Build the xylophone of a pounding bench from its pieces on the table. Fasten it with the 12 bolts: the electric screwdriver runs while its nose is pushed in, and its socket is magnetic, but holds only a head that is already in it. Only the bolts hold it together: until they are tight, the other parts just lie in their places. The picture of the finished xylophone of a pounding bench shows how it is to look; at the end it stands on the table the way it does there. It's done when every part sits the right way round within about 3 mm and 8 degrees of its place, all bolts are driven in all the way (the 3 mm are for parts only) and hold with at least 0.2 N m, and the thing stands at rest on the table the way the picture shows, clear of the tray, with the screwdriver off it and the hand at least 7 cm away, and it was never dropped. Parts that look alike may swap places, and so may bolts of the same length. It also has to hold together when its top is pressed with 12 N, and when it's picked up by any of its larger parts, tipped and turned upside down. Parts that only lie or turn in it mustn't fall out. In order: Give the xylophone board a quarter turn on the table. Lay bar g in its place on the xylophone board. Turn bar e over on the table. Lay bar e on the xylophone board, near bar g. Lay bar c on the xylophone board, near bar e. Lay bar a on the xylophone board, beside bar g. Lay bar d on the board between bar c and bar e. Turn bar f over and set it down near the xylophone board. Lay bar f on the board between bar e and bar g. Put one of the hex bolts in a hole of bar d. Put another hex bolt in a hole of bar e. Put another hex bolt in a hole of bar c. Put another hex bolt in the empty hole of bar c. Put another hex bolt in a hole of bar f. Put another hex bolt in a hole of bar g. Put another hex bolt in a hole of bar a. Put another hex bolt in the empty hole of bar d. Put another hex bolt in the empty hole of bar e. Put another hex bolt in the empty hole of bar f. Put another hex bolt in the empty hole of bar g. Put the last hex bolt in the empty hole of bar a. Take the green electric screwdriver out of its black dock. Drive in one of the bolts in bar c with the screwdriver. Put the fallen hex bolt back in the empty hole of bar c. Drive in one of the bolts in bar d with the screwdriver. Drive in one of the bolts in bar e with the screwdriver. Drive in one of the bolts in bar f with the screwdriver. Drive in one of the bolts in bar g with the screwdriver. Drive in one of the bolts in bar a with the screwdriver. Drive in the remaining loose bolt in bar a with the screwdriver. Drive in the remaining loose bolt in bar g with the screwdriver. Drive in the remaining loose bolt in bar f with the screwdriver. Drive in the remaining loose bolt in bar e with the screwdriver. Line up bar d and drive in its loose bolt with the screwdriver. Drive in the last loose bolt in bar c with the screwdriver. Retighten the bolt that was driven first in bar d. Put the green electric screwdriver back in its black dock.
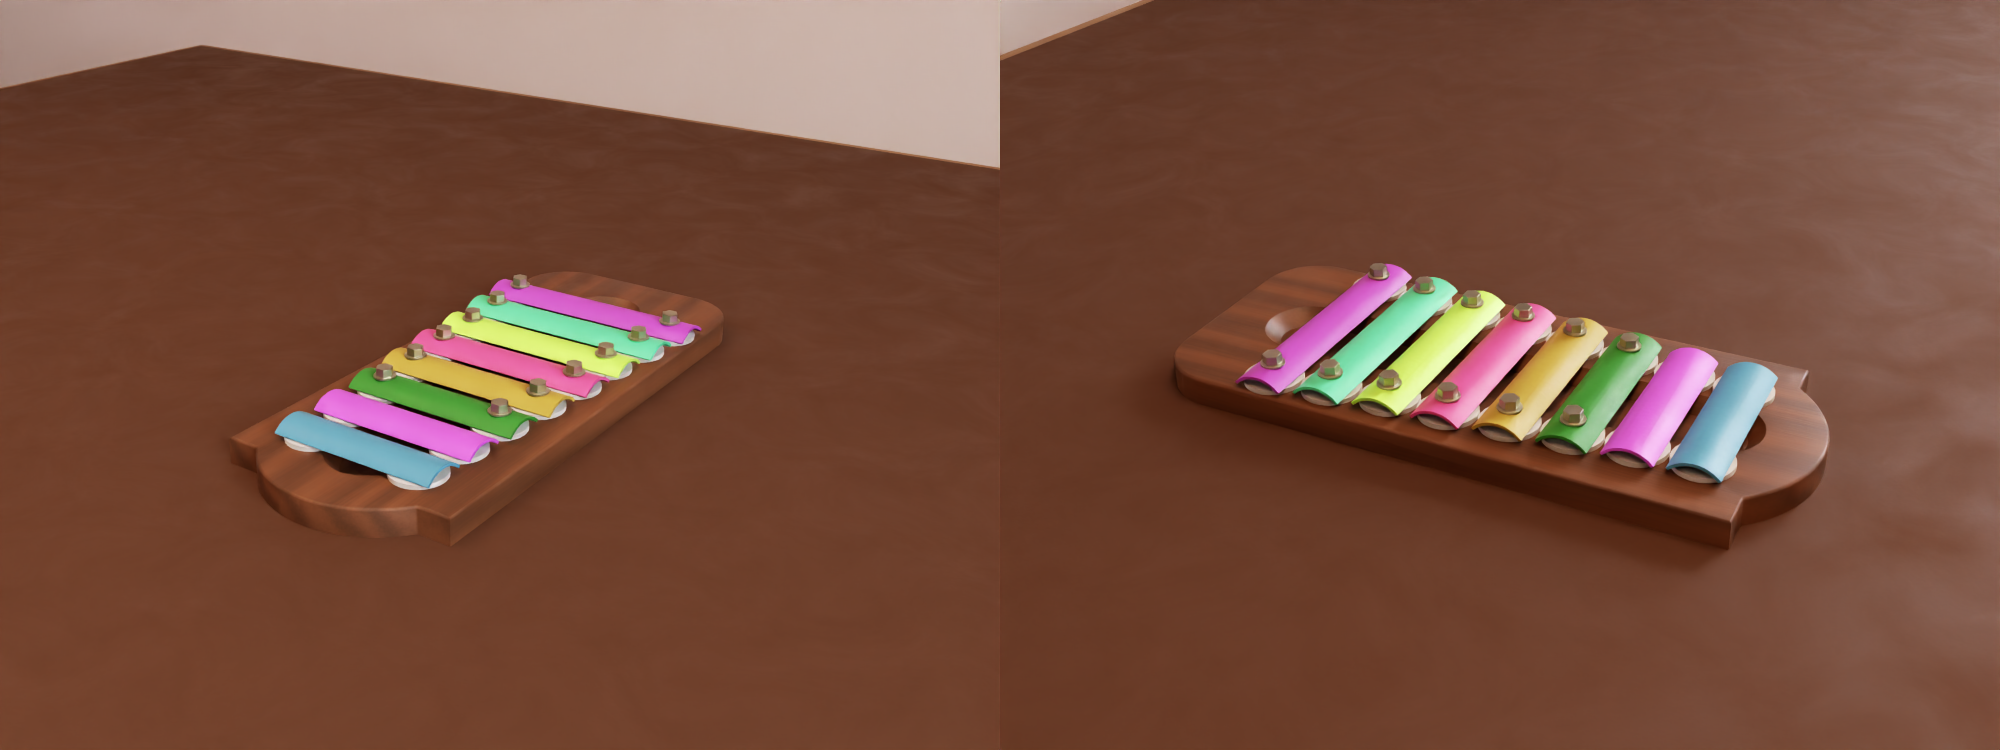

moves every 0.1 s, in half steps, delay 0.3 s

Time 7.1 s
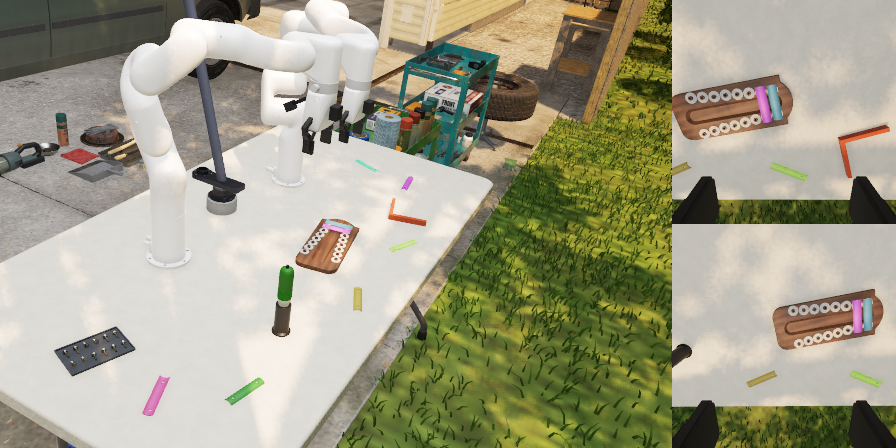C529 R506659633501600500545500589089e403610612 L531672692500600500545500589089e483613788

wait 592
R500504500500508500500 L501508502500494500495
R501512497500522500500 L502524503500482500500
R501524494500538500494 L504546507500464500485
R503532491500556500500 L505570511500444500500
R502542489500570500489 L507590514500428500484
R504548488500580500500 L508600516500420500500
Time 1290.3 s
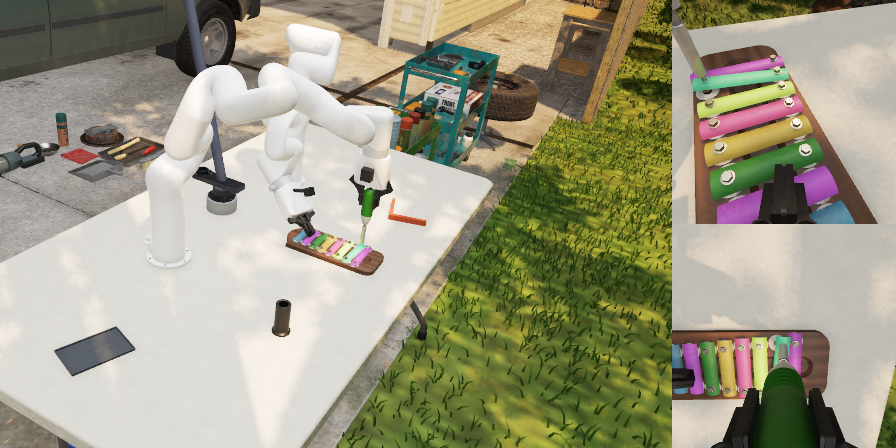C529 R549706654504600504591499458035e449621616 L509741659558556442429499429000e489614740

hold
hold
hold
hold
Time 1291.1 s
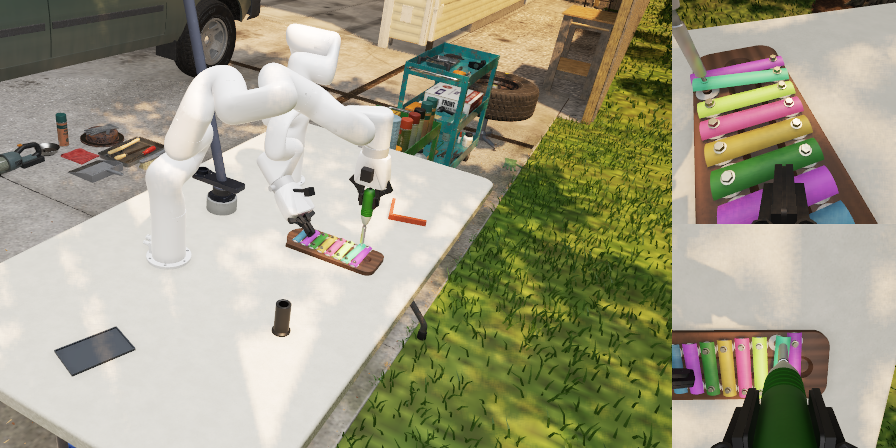C529 R549706654504600504591499458035e449621616 L509741659558556442429499429000e489614740

hold
hold
hold
hold
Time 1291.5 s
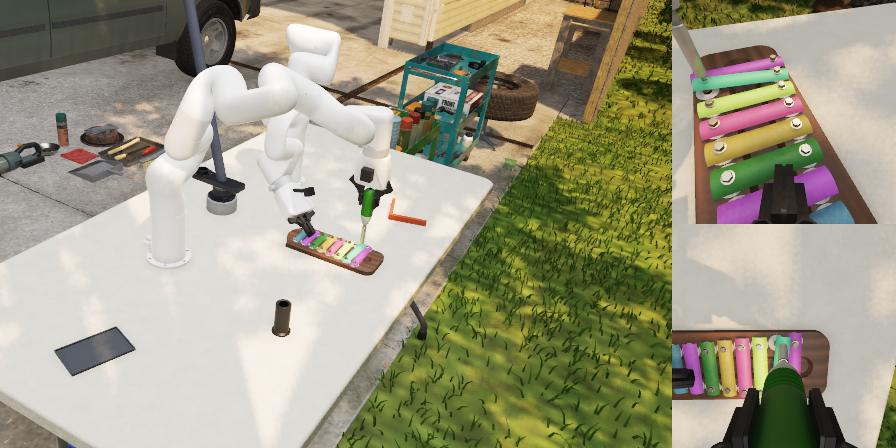C529 R549706654504600504591499458035e449621616 L509741659558556442429499429000e489614740

hold
R498498501
hold
R497496502
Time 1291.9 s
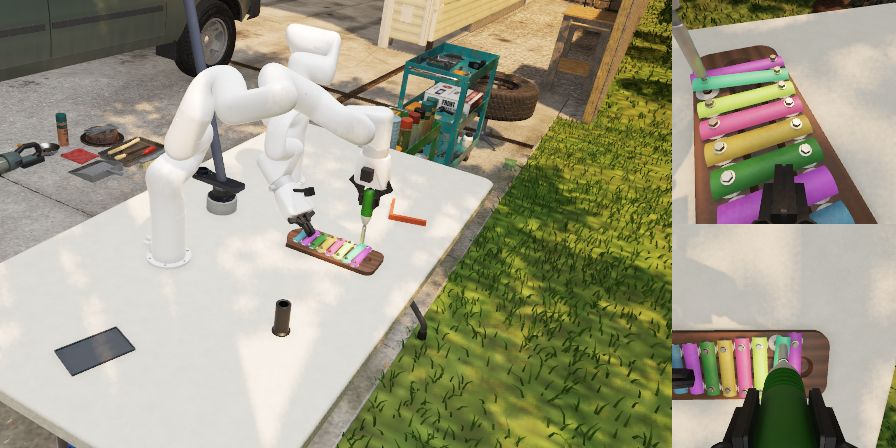C529 R549706654504600505591499458035e449621616 L509741659558556442429499429000e489614740

hold
R497498502
R497500502501500502500
hold
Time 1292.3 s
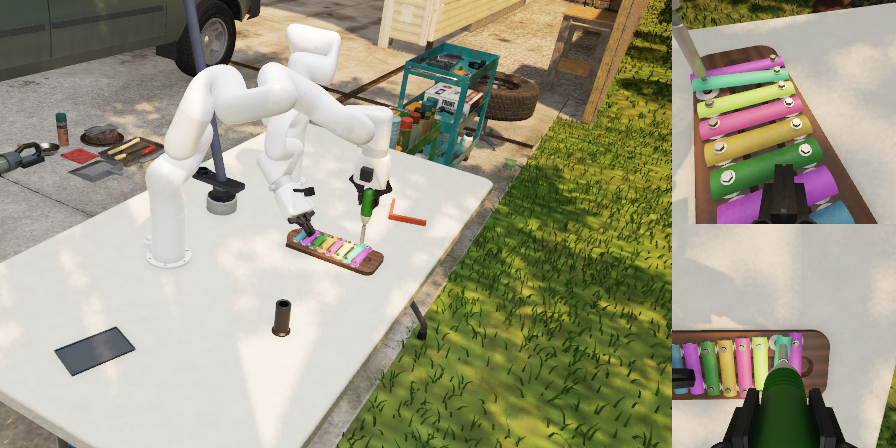C529 R549706654504600504591498458035e449621616 L509741659558556442429499429000e489614740

R497498502
hold
hold
hold
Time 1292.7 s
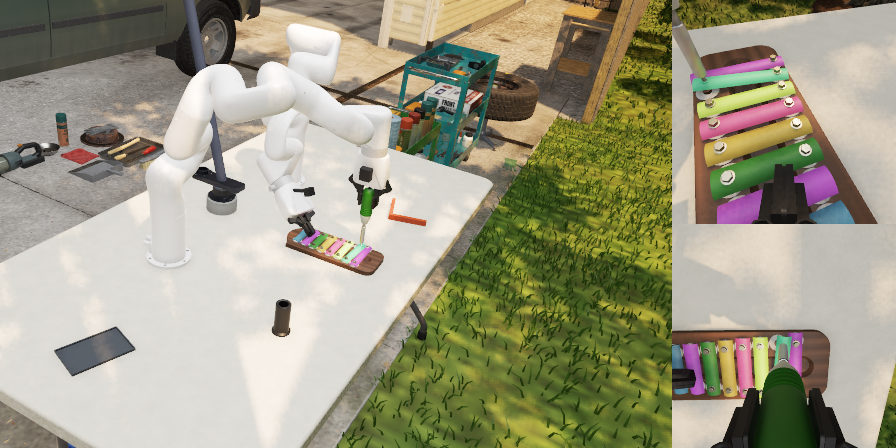C529 R549706654505600504591498458035e448620617 L509741659558556442430499429000e489615740

hold
hold
hold
hold
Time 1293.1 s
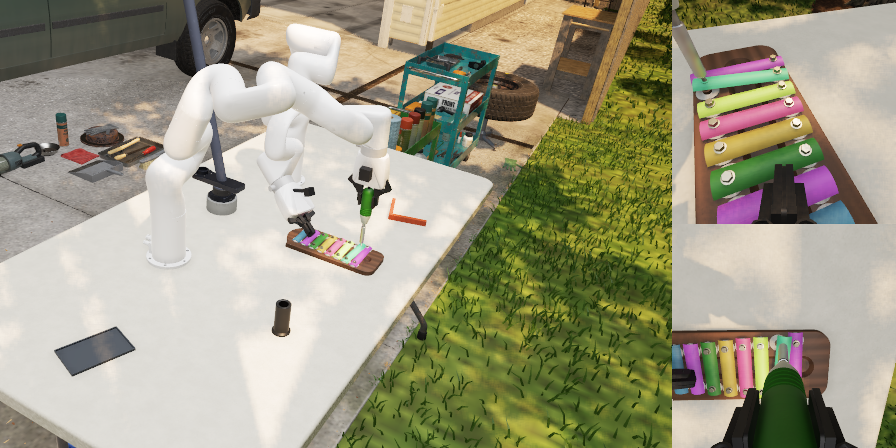C529 R549706654505600504591497458035e448620617 L509741659558556442430499429000e489615740

hold
hold
hold
hold
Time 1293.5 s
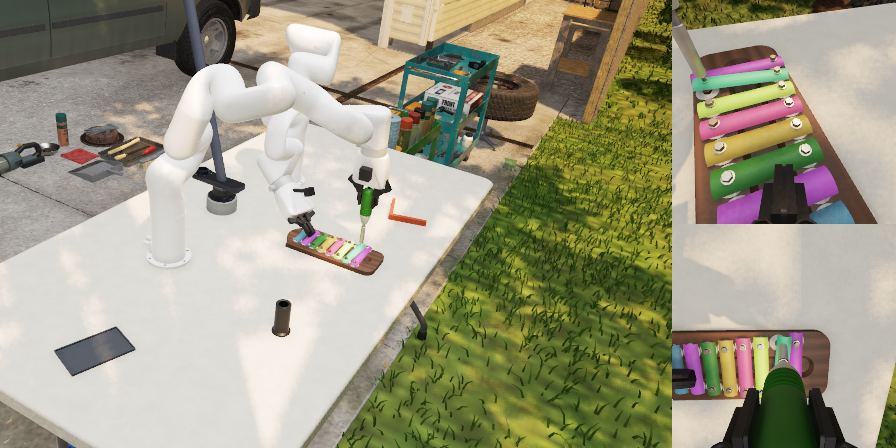C529 R549706654505600504591497458035e448620617 L509741659558556442430499429000e489615740

hold
hold
hold
hold
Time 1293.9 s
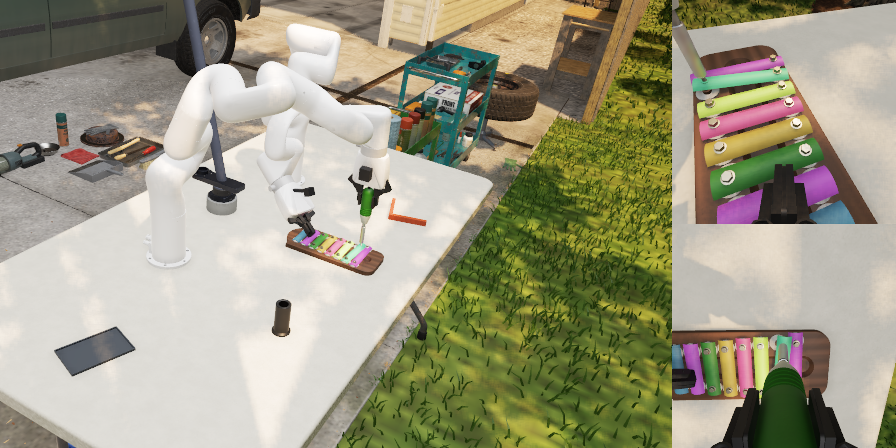C529 R549706654505600504591497458035e448620617 L509741659558556442430499429000e489615740

hold
hold
hold
hold
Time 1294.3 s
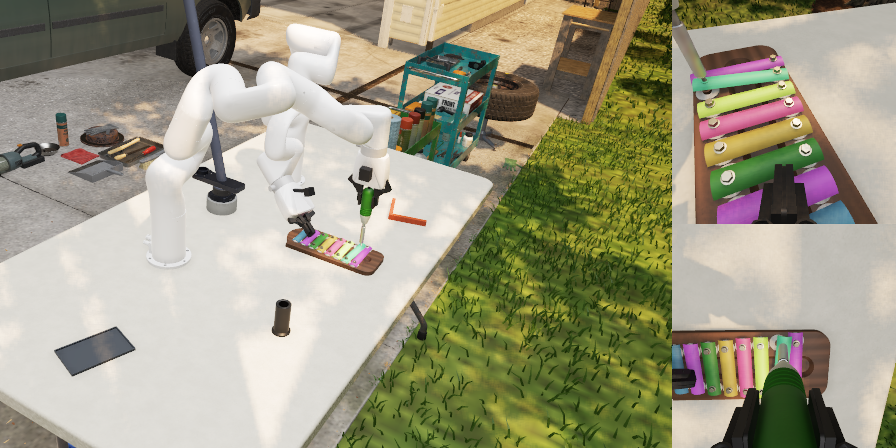C529 R548706654505600504591497458035e448620617 L509741659558556442430499429000e489615740

hold
hold
hold
hold
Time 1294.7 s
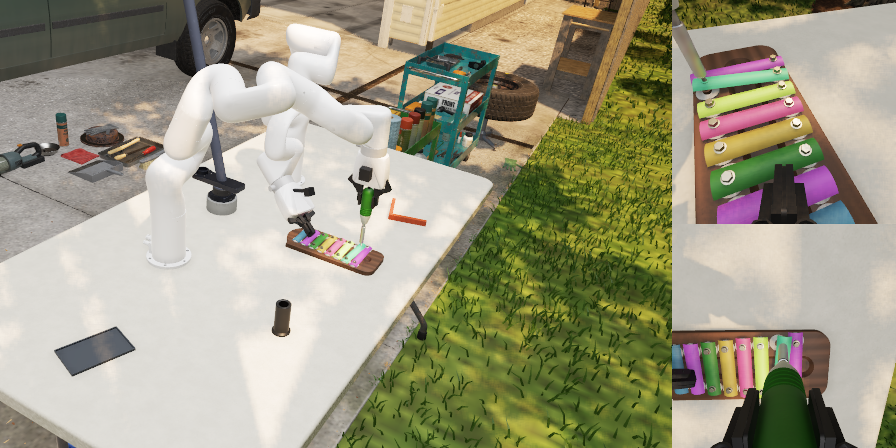C529 R548706654505600504591497458035e448620617 L509741659558556442430499429000e489615740

hold
hold
hold
hold
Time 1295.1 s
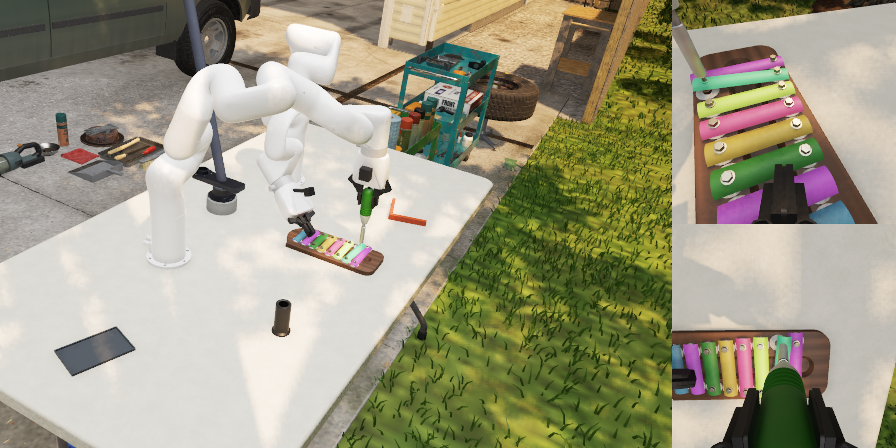C529 R548706654505600504591497458035e448620617 L509741659558556442430499429000e489615740

hold
hold
hold
hold
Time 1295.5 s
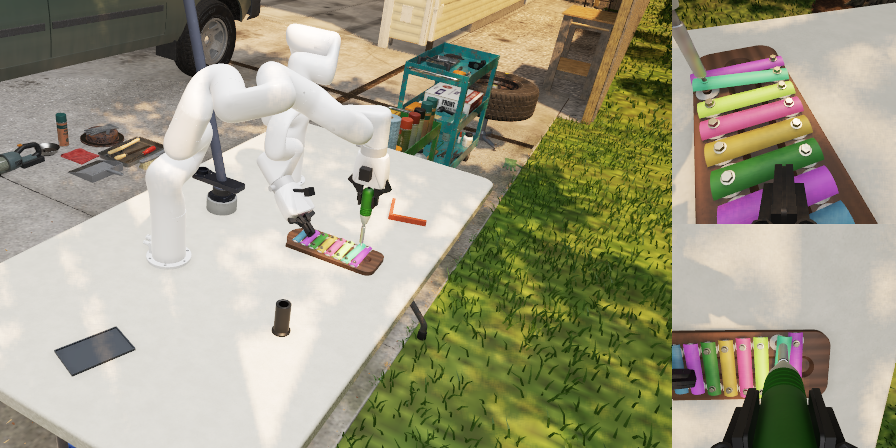C529 R548706654505600504591497458035e448620617 L509741659558556442430499429000e489615740

hold
hold
hold
hold
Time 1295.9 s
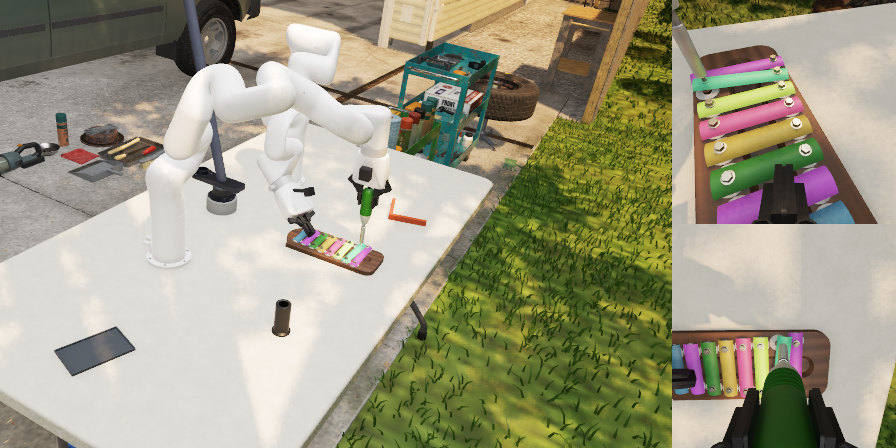C529 R548706654505600504591497458035e448620617 L509741659558556442430499429000e489614740

hold
hold
hold
hold
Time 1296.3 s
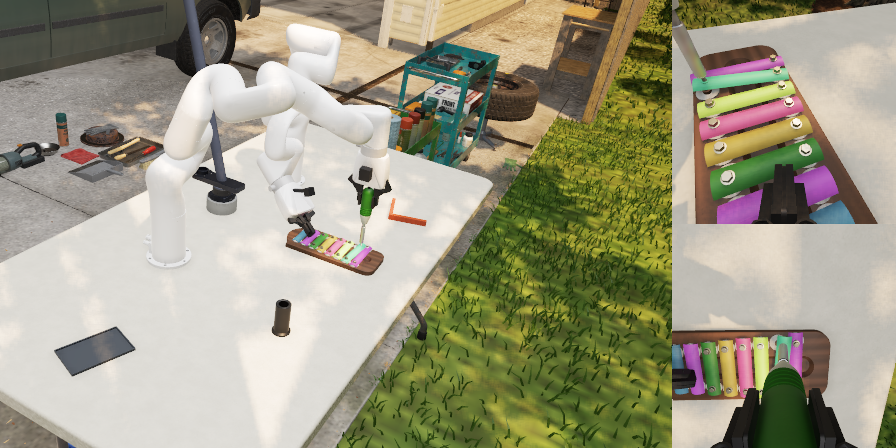C529 R548706654505600504591497458035e448620617 L509741659558556442430499429000e489614740

hold
hold
hold
hold
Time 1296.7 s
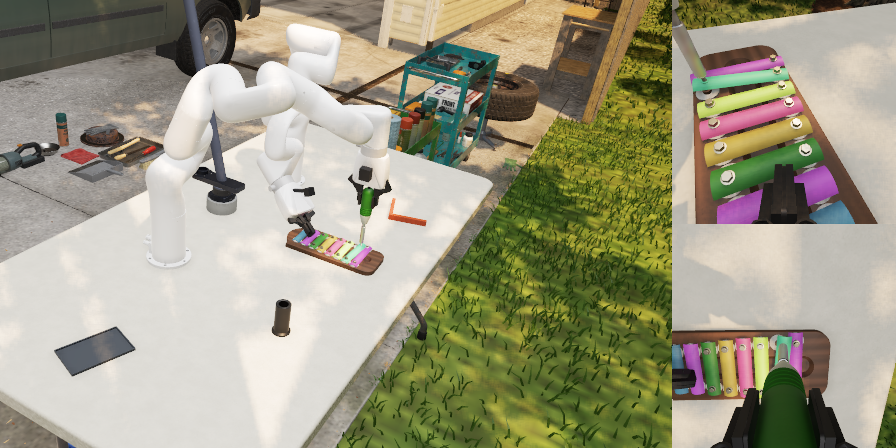C529 R548706654505600504591497458035e448620617 L509741659558556442430499429000e489614740

hold
hold
hold
hold
